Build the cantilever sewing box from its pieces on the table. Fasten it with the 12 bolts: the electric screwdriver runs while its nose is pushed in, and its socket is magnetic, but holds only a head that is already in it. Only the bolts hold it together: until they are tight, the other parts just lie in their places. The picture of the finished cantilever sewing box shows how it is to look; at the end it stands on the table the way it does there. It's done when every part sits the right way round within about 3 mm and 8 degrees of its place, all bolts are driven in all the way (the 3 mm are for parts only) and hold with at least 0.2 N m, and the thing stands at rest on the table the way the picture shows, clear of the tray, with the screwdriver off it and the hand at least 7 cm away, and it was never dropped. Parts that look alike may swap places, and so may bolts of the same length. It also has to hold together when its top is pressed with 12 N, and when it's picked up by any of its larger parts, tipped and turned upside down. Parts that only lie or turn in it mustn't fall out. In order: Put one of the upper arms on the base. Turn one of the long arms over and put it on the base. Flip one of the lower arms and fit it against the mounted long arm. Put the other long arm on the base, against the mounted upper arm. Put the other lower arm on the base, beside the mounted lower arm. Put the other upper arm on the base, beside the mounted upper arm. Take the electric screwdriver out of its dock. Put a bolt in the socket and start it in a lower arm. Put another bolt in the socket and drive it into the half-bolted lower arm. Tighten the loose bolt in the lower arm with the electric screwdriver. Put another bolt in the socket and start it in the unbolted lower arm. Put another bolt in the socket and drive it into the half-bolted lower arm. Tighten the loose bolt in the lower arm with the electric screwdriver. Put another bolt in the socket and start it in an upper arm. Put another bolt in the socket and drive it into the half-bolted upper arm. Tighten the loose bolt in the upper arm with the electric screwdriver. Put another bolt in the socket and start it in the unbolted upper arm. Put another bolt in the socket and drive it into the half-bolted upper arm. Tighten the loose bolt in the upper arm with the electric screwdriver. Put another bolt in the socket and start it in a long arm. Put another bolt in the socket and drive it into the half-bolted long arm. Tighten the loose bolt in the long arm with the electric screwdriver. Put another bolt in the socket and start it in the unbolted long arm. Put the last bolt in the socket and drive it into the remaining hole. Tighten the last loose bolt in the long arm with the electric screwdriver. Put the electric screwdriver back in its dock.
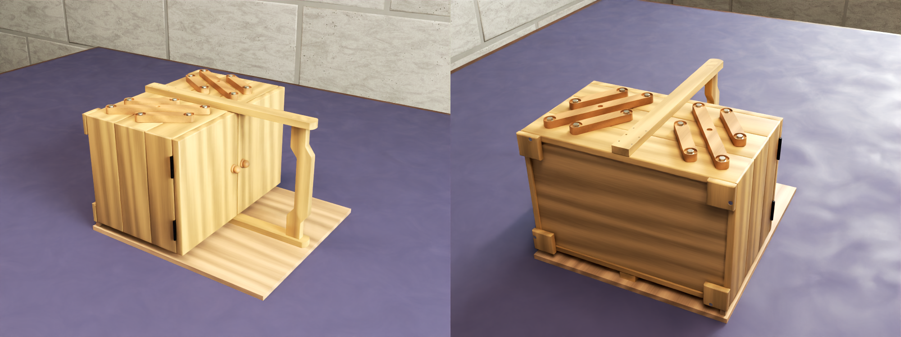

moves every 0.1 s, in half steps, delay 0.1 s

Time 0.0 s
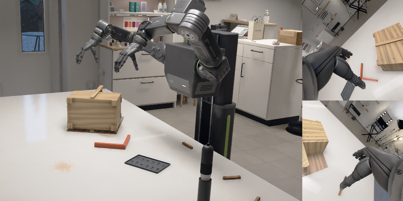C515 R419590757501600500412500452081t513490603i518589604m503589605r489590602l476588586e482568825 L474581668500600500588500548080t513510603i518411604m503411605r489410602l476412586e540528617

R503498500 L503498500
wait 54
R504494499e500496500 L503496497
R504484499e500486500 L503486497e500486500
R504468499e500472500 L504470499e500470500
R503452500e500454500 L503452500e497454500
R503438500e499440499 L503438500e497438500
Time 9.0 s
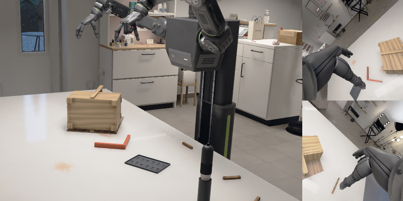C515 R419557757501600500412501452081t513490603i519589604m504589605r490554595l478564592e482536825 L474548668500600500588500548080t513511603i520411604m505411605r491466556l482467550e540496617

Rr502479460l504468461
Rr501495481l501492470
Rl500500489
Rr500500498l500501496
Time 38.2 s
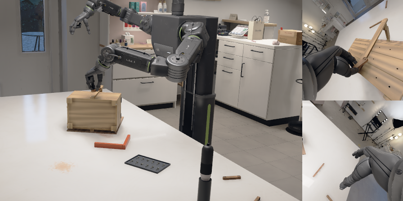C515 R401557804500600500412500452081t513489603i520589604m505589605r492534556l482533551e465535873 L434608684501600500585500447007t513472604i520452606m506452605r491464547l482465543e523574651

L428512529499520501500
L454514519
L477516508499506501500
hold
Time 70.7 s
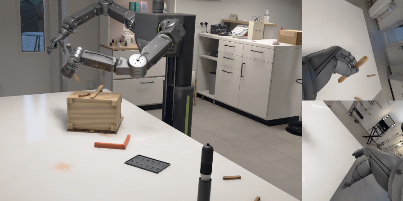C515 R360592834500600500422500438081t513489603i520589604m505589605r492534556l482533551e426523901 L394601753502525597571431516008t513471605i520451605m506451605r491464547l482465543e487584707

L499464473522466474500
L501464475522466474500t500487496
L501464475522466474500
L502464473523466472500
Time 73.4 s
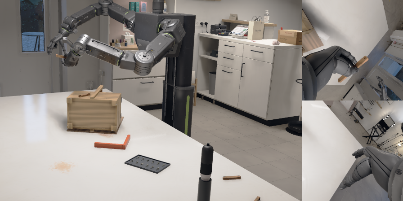C515 R360592834500600500422500438081t513489603i520589604m505589605r492534556l482533551e426523901 L392583741452501588523403513008t513471605i520451605m506451605r491464547l482465543e492579700

hold
hold
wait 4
Lt501487495
hold
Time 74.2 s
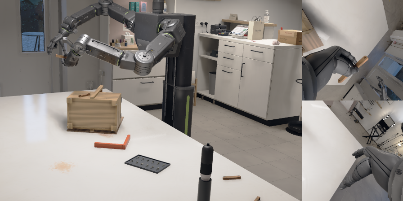C515 R360592834500600500422500438081t513489603i520589604m505589605r492534556l482533551e426523901 L392583741452501588523403513008t514471605i520451605m506451605r491464547l482465543e492579700

hold
R506498500494506497500
R509496497486512491500e503500503 Lt500487496
R513494496475522482500
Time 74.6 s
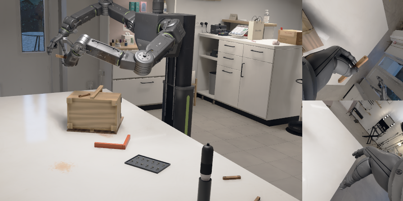C515 R361592834502600497420500440081t513489603i520589604m505589605r492534556l482533551e426523902 L392583741453501588523403513008t513471604i520451605m506451605r491464547l482465543e492579700

R516490493464534476500e508506512
R517486492451544466500e514510517 Lt501487496
R517480489440554457500e516512520 Li499505499
R515474486429564449500e521520525
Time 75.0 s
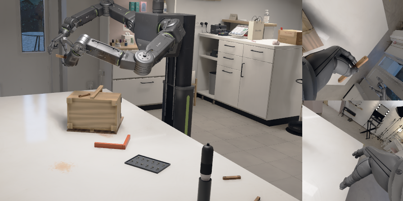C515 R363590832515594471409502459081t513489603i520589604m505589605r492534556l482533551e429525905 L392583741453501588523403513008t513471604i520451605m506451605r491464547l482465543e492579700

R510466485417574438500e522526529
R502458484406582430500e523534530 Li499506498
R492450488395590418500e523540530
R480448494387594406500
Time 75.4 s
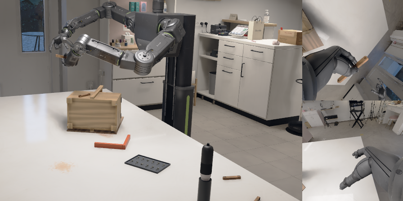C515 R364582827520559422404527495081t513489603i520589604m505589605r492534556l482533551e432530910 L392583741453501588523403513008t513471604i520451605m506451605r491464547l482465543e492579700

R472448502376596395500e522558526
R461456512367598383500
R451470521361598370500
R447492525355594359500
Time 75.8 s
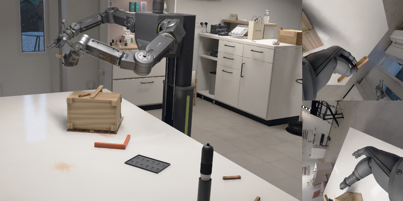C515 R356572828482487403441581500081t513489603i520589604m505589605r492534556l482533551e436539914 L392583741452501588523403513008t513471604i520451605m506451605r491464547l482465543e492579700

R450520523350590347500
R459550512347584339500
R473570495353578336500
R486570485368574346500e482558478
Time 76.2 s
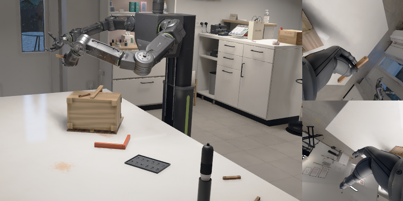C515 R345577832417469454506577437081t513489603i520589604m505589605r492534556l482533551e435553913 L392583741452501588523403513008t513471604i520451605m506451605r491464547l482465543e492579700

R497564465386566357500
R502556424400550369500
R511542369408534380500
R522518317417518389500e421570399
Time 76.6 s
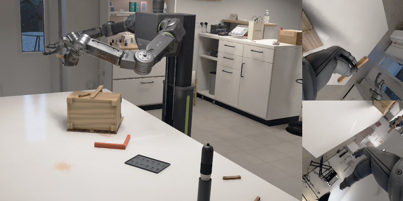C515 R343589824404526488516514402081t513489603i520589604m505589605r492534556l482533551e430563906 L392583741452501588523404513008t513471605i520451605m506451605r491464547l482465543e492578700

R543490280428504395500e407544379
R566462261442492401500e403510366
R591436259456482407500e406480357
R614416268470476413500e413452353
